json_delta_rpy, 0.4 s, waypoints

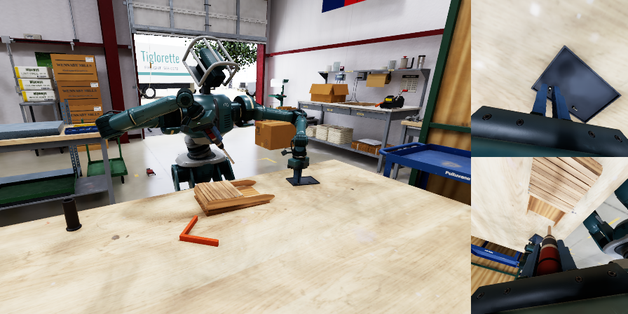R 358 -100 275, 0 58 -81, -82 -47 -33, 30. L 390 331 20, 0 0 -100, -14 99 0, 11. Base. Camera 1267 -503 512, -84 46 -30, 48 88 1

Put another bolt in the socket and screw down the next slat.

{"right": {"position": {"x": -0.1, "y": -0.1, "z": 0.7}, "rotation": {"roll": 0.1, "pitch": 0.0, "yaw": 0.0}, "grip": 0.00}, "left": {"position": {"x": -0.1, "y": 0.0, "z": -4.9}}, "base": {"forward": 0.0, "left": -0.2, "turn_left": 0.0}}
